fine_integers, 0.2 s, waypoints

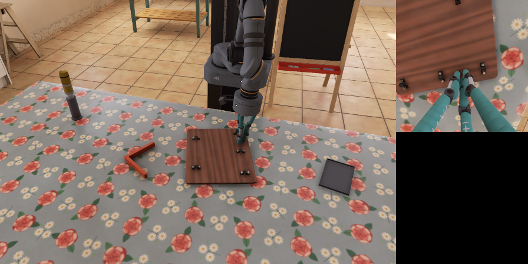R 467 153 29, 3 -7 -100, -67 -74 3, 10. Base. Camera 1398 278 766, -76 -24 -60, -30 95 -1
46656,15291,2900,28814,-11091,763,963,0,0,0

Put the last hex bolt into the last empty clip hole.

46806,14478,4111,28818,-11088,781,764,0,23,0
